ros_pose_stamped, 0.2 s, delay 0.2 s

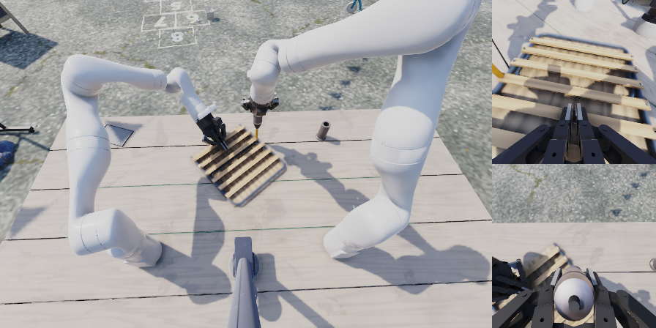R 529 -77 200, 43 0 -90, -1 -100 0, 38. L 478 74 48, -53 -53 -66, -75 65 8, 6. Camera -92 -3 811, 52 -2 -85, -4 -100 0
right_pose: {position: {x: 0.5292, y: -0.0769, z: 0.1998}, orientation: {x: -0.975, y: 0.004, z: -0.222, w: 0.000}}
right_gripper: {position: 0.0375}
left_pose: {position: {x: 0.4776, y: 0.0743, z: 0.0484}, orientation: {x: 0.394, y: -0.822, z: 0.137, w: 0.388}}
left_gripper: {position: 0.0061}

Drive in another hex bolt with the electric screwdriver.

right_pose: {position: {x: 0.5292, y: -0.0769, z: 0.1957}, orientation: {x: -0.975, y: 0.004, z: -0.222, w: -0.001}}
right_gripper: {position: 0.0278}
left_pose: {position: {x: 0.4781, y: 0.0758, z: 0.0427}, orientation: {x: 0.397, y: -0.822, z: 0.134, w: 0.385}}
left_gripper: {position: 0.0084}
